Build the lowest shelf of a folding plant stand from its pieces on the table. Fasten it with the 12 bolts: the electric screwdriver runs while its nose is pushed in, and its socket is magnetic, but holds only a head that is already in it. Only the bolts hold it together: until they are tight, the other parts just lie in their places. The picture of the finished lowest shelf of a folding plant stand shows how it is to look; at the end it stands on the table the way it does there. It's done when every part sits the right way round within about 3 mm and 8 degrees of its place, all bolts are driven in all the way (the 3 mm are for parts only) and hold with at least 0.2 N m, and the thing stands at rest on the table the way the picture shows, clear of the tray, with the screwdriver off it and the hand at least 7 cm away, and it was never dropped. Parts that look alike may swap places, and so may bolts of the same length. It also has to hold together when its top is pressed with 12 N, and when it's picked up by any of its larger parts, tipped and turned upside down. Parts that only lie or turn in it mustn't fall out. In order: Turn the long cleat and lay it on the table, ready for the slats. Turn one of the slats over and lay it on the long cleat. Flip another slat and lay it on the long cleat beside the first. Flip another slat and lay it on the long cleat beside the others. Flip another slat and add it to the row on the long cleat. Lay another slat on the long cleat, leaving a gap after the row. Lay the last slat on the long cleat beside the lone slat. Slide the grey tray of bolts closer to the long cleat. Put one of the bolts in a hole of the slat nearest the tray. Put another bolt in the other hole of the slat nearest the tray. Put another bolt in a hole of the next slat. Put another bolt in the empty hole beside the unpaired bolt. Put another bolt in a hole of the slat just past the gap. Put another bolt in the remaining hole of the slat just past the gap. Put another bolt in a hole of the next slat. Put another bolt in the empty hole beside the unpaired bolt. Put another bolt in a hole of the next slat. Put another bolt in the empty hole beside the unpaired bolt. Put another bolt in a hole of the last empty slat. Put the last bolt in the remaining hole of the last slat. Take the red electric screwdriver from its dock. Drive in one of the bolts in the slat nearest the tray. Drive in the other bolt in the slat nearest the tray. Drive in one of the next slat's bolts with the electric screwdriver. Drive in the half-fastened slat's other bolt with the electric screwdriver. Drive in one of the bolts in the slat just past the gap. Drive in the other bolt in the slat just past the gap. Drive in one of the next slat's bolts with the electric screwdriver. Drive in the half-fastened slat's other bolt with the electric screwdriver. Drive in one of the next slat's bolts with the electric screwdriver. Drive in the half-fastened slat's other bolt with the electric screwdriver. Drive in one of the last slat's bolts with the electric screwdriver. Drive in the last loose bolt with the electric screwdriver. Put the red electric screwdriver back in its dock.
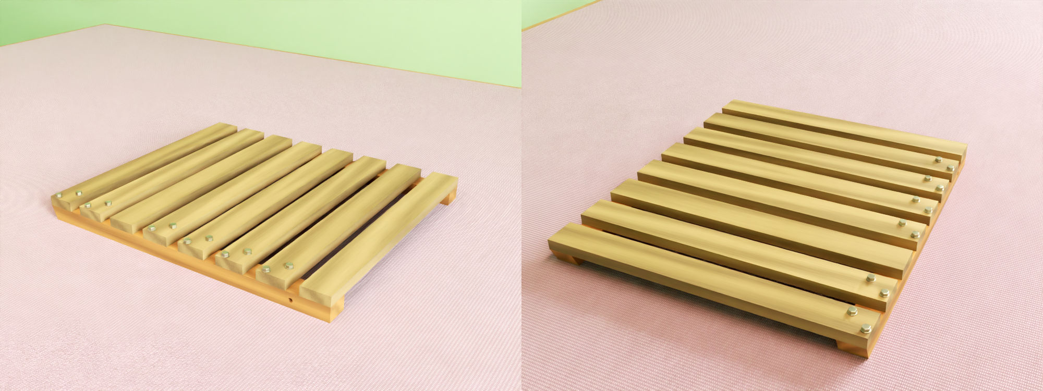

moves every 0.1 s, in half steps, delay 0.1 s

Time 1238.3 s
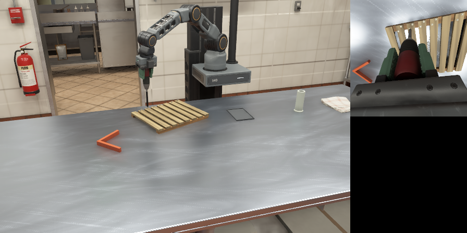C523 R461607632489599512581502558035e522534686

R500496500500500500500
hold
hold
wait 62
R500500500
R498502501
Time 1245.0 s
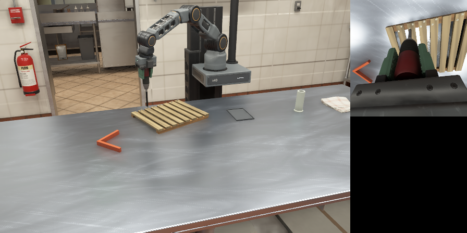C523 R460607632489599512581502558035e521535686

R496506501
R496508501
R497510500
R500510500
R503510500
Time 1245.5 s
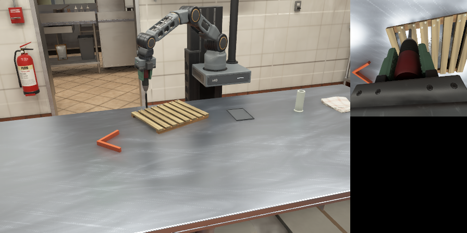C523 R460609632489599512581502558035e521536685

R503512500
R502514499
R500516500
R500516500
R500516500
